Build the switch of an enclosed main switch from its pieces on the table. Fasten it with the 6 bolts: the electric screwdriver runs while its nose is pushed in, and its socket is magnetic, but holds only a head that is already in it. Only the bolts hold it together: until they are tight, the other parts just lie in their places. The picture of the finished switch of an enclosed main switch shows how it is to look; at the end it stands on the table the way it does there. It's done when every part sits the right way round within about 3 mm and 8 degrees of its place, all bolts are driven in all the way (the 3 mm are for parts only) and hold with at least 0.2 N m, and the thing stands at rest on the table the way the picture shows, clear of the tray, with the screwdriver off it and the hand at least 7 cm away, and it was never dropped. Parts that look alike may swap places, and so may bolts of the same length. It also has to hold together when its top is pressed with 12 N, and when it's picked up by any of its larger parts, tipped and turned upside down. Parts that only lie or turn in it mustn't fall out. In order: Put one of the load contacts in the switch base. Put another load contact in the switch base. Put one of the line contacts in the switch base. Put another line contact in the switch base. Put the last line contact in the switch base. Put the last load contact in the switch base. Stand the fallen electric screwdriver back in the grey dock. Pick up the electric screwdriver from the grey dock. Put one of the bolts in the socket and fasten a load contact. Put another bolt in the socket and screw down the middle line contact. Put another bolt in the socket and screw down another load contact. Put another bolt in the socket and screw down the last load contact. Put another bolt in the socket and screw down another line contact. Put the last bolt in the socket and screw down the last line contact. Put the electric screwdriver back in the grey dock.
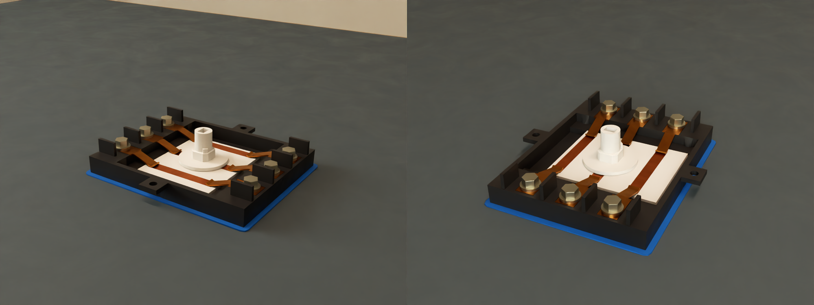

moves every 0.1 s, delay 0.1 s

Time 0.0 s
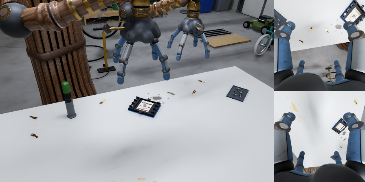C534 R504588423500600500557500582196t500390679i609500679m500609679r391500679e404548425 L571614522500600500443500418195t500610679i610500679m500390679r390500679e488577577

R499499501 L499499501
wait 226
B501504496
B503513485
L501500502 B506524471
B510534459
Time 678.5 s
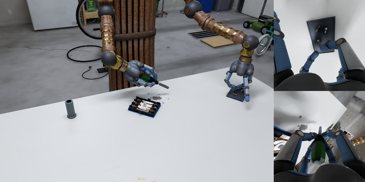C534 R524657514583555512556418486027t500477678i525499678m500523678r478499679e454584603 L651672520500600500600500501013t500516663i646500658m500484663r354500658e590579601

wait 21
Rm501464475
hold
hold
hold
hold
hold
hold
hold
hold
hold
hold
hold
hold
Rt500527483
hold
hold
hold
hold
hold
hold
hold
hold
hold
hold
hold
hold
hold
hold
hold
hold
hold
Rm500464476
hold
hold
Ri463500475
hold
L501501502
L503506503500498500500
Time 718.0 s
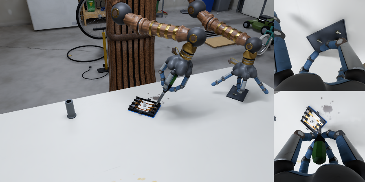C534 R541643478466593510578534448027t500477678i525500678m500523678r478500679e482569534 L652672513500600500528500596013t500517663i646500658m500484663r355500659e594576595

Rt502525485
Rt502525485
Rt502525485
Rt502525485
Rt502525485i462500473m500464475
Rt502525485
R498499502t502525485
R497501504t502525485
R496503506501500499500t502525485
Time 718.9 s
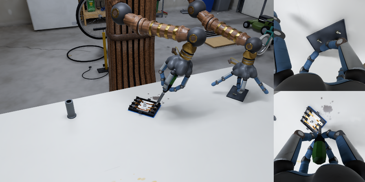C534 R541644478466593510578534448027t500477678i525500678m500523678r478500679e481570535 L652672513500600500528500596013t500517663i646500658m500484663r355500659e594576595

R496504508t502525485
R496503507t502525485
R497503505t502525485
R498503503501499500500t502525485
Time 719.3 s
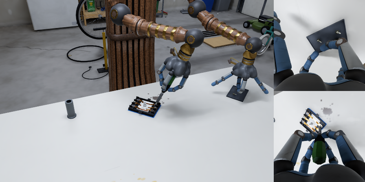C534 R540646481467594511579534448027t500477678i525500678m500523678r478500679e480571537 L652672513500600500528500596013t500517663i646500658m500484663r355500659e594576595

R499502501t502525485
R500501500500500500500t502525485
R500501500t502525485
R500500500t502525485
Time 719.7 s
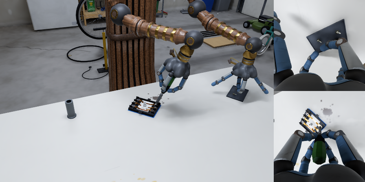C534 R540648481466593511579535449027t500477678i525500678m500523678r478500679e480571537 L652673513500600500528500596013t500517663i646500658m500484663r355500659e594576595

R501499499t502525485
R502499499t502525485
R503498499t502525485m500463475
R503498499t502525485
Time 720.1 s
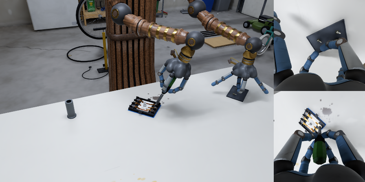C534 R541648481466593511579535449027t500477678i525500678m500523678r478500679e482570535 L652672513500600500528500596013t500517663i646500658m500484663r355500659e594576595

R502498499t502525485
R501498500t502525485
R500497500t502525485
Rt502525485
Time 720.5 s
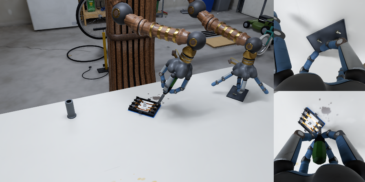C534 R542648480466593511579535449027t500477678i525500678m500523678r478500679e483569535 L652672512500600500528500596013t500517663i646500658m500484663r355500659e594576595

R499498501t502525485
R499499501t502525485
R498500501500500499500t502525485
R496499501499500497500t502525485
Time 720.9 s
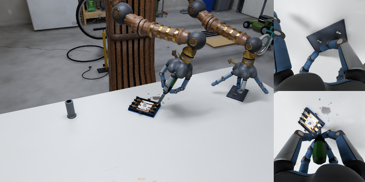C534 R542648480466594511579534449027t500477678i525500678m500523678r478500679e482569535 L652672513500600500528500596013t500517663i646500658m500484663r355500659e594576595

R494497503498500495500t502525485
R491497504497500494500t502525485
R490496505496500493500t502525485
R489497506496500492500t502525485
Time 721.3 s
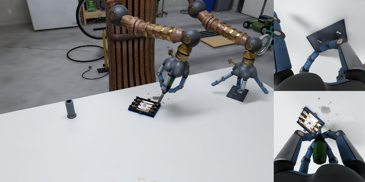C534 R540647481475596507581525448027t500477678i525500678m500523678r478500679e475574542 L652672513500600500528500596013t500517663i646500658m500484663r355500659e594576595

R488497505496501492500t502525485
R488497506496501492500t502525485
R488498506496500492500t502525485
R488499506496500492500t502525485
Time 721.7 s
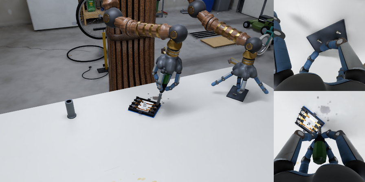C534 R535646483487599502583511446027t500477678i525500678m500523678r478500679e467580554 L652672513500600500528500596013t500517663i646500658m500484663r355500659e594576595

R487499506496500492500t502525485
R489499506496500493500t502525485r538500473
R492499504497500495500t502525485
R495499502499500497500t502525485
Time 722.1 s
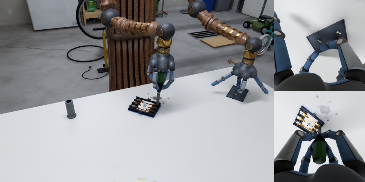C534 R531647485498600496584500446027t500477678i524500678m500523678r478500679e463583566 L652672513500600500528500596013t500517663i646500658m500484663r355500659e594576595

Rt502525485
Rt502525485
Rt502525485
Rt502525485
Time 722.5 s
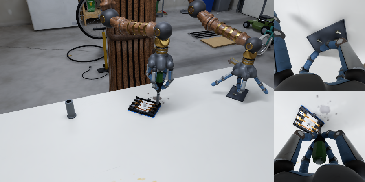C534 R531647485499600496584499446027t500477678i524500678m500523678r478500679e463583567 L652672512500600500528500596013t500517663i646500658m500484663r355500659e594576595

Rt502525485
Rt502525485
Rt502525485
Rt502525485
Rt502525485
Rt502525485i462499473
Rt502525485
Rt502525485
Rt502525485
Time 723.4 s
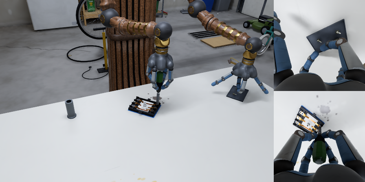C534 R531647485499600496584499446027t500477678i525499678m500523678r479500679e463583567 L652672513500600500528500596013t500517663i646500658m500484663r355500659e594576595

Rt502525485
Rt502525485
Rt502525485
Rt502525485
Rt502525485
Rt502525485
Rt502525485
Rt502525485
Rt502525485
Rt502524485
Rt502524485
Rt502525485
Rt502525485
Rt502525485
Rt502524485
Rt502524485
Rt502524485
Rt502525485
Rt502524485
Rt502524485
Rt502524485m500463474
Rt502524485
Rt502524485
Rt502524485
Rt502525485
Rt502524485
Rt502524485
Rt502524485
Rt502524485
R499499501t502524485i461500473
Rt502524485
R499500501t502524485
R499501501t502524485
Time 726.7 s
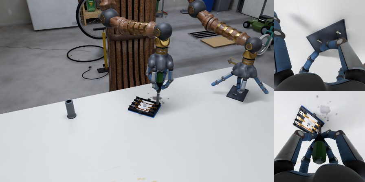C534 R531647485499600496584499446027t500477678i525499678m500523678r479500679e463583567 L652672513500600500528500596013t500517663i646500658m500484663r355500659e594576595

R499501501t502524485
R499501501t502524485
R499502501t502524485
R499503501t502524485
R499504501t502524485
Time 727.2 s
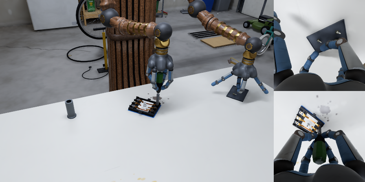C534 R531648486499600496584499446026t500477678i525499678m500523678r479500679e463583567 L652672513500600500528500596013t500517663i646500658m500484663r355500659e594576595

R499504501t502524485
R499504501t502524485
R499504501t502524486
R499505501t502524485
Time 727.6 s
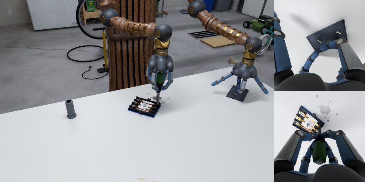C534 R531649485499600496584499446026t500477678i525500678m500523678r479500679e463583567 L652672513500600500528500596013t500517663i646500658m500484663r355500659e594576595

Rt502524485i462500473
R499505501t502524486i462500474
Rt502524486
R499505501t502524486
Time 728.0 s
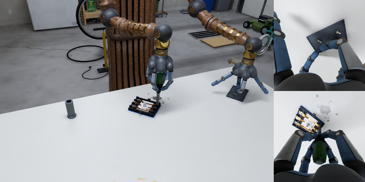C534 R531649485499600496584499446026t500477678i525500678m500523678r479500679e463583567 L652672513500600500528500596013t500517663i646500658m500484663r355500659e594576595

R499506501t502524486r538499473
Rt502524486
R499506502t502524486
R499506501t502524486
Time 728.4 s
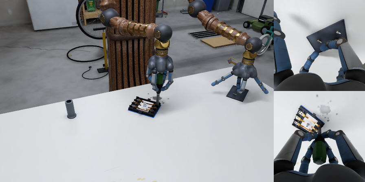C534 R531649485499600496584499446026t500477678i525500678m500523678r479500679e463583566 L652672513500600500528500596013t500517663i646500658m500484663r355500659e594576595

R499507501t502524486
R499507502t502524486
R499507502t500525484i463500475r538500473
hold
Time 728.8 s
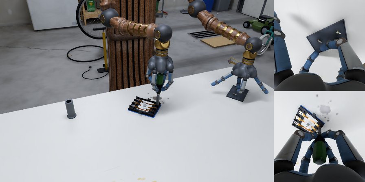C534 R531649485499600496584499446026t500477678i525500678m500523678r479500679e463583566 L652672513500600500528500596013t500517663i646500658m500484663r355500659e594576595

R499507502
hold
Rt500525485
hold
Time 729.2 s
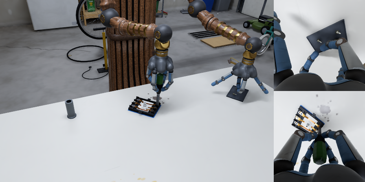C534 R531650485499600496584499446026t500477677i525500678m501523678r479500678e463583566 L652672513500600500528500596013t500517663i646500658m500484663r355500659e594576595

hold
hold
hold
Ri463502475m497463474
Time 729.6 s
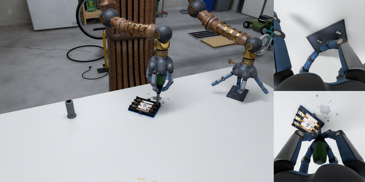C534 R531650485499600496584499446026t500477677i526497678m504523678r480503678e463583566 L652672513500600500528500596013t500517663i646500658m500484663r355500659e594576595

Ri461506475m492463475r535495475
hold
hold
Rr537498474
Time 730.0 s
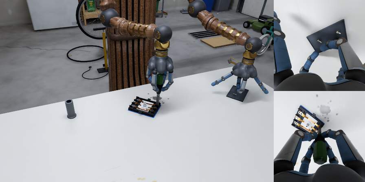C534 R531650485499600496584499446026t500477677i525500678m501523678r479500678e463583566 L652672513500600500528500596013t500517663i646500658m500484663r355500659e594576595

Rm499463474
Ri463501475r538499473
hold
hold
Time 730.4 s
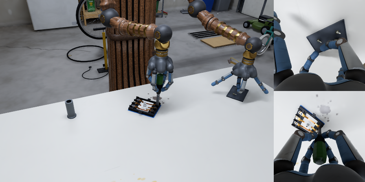C534 R531650485499600496584499446026t500477677i524500678m500523678r479500678e463583566 L652672513500600500528500596013t500517663i646500658m500484663r355500659e594576595

hold
hold
hold
hold
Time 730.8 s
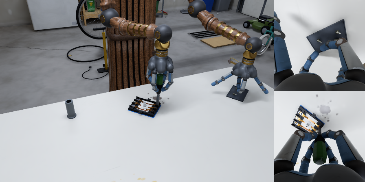C534 R531650485499600496584499446026t500477677i525500678m500523678r479500678e463583566 L652672513500600500528500596013t500517663i646500658m500484663r355500659e594576595

hold
hold
R499504501
R499502501
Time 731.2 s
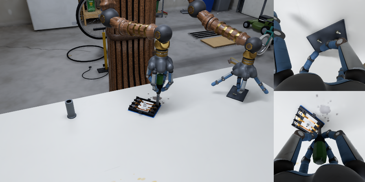C534 R531650485499600496584499446026t500477677i525500678m500523678r479500678e463583566 L652672513500600500528500596013t500517663i646500658m500484663r355500659e594576595

R499500501i463500475
R499497501
R499494501
R499492501
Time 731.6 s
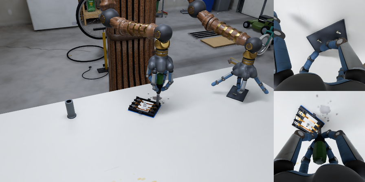C534 R531649485499600497584499446026t500477678i525500678m500523678r479500678e463584567 L652672512500600500528500596013t500517663i646500658m500484663r355500659e594576595

R499486501t500526484
R499481502
R498478505500498496500
R496476508501496492500m500463475
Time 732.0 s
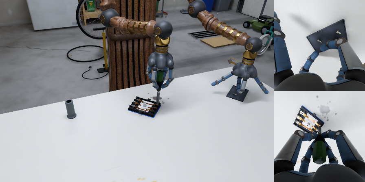C534 R531643486500600496584498446026t500477678i525500678m500523678r479500678e462584568 L652672513500600500528500596013t500517663i646500658m500484663r355500659e594576595

R493479514503493487500
R492483519503490481500
R491492522502489478500
R490500522501489477500
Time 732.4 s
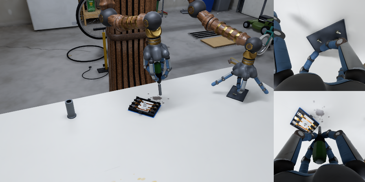C534 R529634493524597501588479457026t500477678i525499678m500523678r479500678e459585583 L652672513500600500528500596013t500517663i646500658m500484663r355500659e594576595

R490507522501489476500
R491513522500489476500e502498535
R491520522498490476500
R491525522497491476500
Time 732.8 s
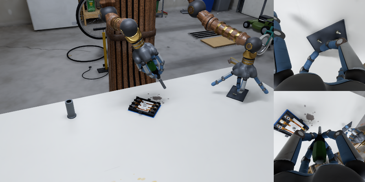C534 R527638503557582508580448472026t500477678i525499678m500523678r479500678e459584599 L652672513500600500528500596013t500517663i646500658m500484663r355500659e594576595

R491531522496492476500r537500474
R492535521496494478500
R494531517497495484500
R496522511497497490500
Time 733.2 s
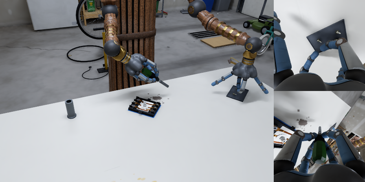C534 R525652512580558512560421483026t500477678i525499678m500523678r479500678e459584604 L652672513500600500528500596013t500517663i646500658m500484663r355500659e594576595

R497511505499499495500
R498503503
R499500501500499500500
hold
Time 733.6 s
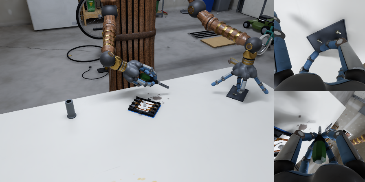C534 R524656514584552513554417486026t500477678i525499678m500523678r479500678e459584603 L652672512500600500528500596013t500517663i646500658m500484663r355500659e594576595

R499499501500500501500m500464475
hold
hold
hold
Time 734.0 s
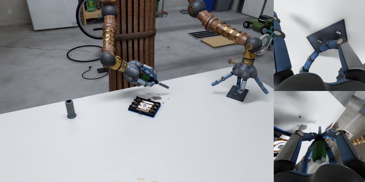C534 R524657514584553513554417486026t500477678i525499678m501523678r479500678e459584603 L652672513500600500528500596013t500517663i646500658m500484663r355500659e594576595

Rt500526483
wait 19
Rt500527483
hold
hold
hold
hold
hold
hold
hold
hold
hold
Ri463500476m500464476
hold
hold
Ri463500475
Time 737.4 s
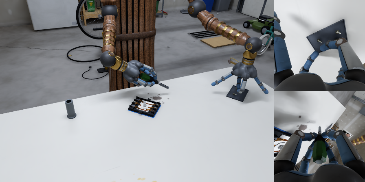C534 R524657514584553513555417486026t500477678i525499678m501523678r479500678e459584603 L652672513500600500528500596013t500517663i646500658m500484663r355500659e594576595

Rr537499474
hold
hold
Rm499464476
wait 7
Ri463501475
hold
hold
hold
hold
hold
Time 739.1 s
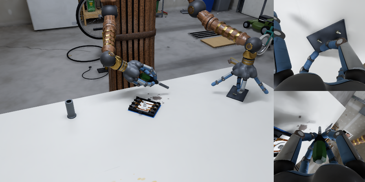C534 R524657514584553513555417486026t500477678i525499678m501523678r479500678e459584603 L652672513500600500528500596013t500517663i646500658m500484663r355500659e594576595

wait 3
L499502502500501500500
L498507505500502500500
L498512507500503500500
L498517508500503500500
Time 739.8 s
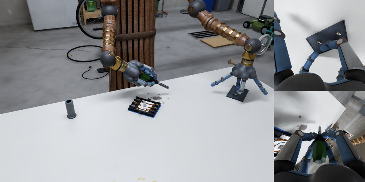C534 R524657514584553513555417486026t500477678i525499678m501523678r479500678e459584603 L652676514500600501530499595013t500517663i646500658m500484663r355500659e594576596

L498516507
L498512504499501500500
L499507501
Ri463500475 L499504501
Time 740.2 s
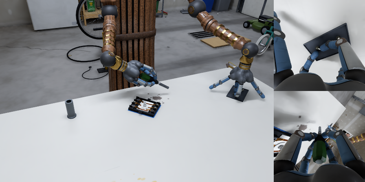C534 R524657514584553513555417486026t500477678i525499678m501523678r479500678e459584603 L651682516500600500532500595013t500517663i646500658m500484663r355500659e594576595

L499502500
L498501500
L499500501
L499500501
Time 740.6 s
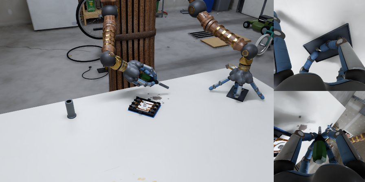C534 R524657514584553513555417486026t500477678i525499678m501523678r479500678e459584603 L651683516500600500532500595013t500517663i646500658m500484663r355500659e595576595

Lt500495500m500505500
hold
Rm499465476 Lt500495500m500505500
Lt500495500m500505500
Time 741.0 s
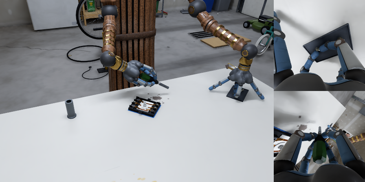C534 R524657514584553513555417486026t500477678i525499678m501523678r479500678e459584603 L651683516500600500532500595004t500512663i646500658m500488663r355500659e595576595

Lt500495500m500505500
Rt500527482 Lt500495500m500505500
Lt500499498m500503497r500500499
Lt500498496i497500502m500505494r502500502
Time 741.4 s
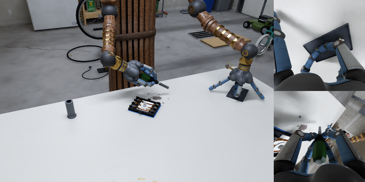C534 R524657514584553513554417486026t500477678i525499678m501523678r479500678e459584603 L651683516500600500532500595000t500509664i646500658m500490664r355500659e594576595

Li495500504m500505494r504500503
Lt500495497i494500505m500506496r503500503
Li492500506r503500503
Li492500506m500507497r502500502
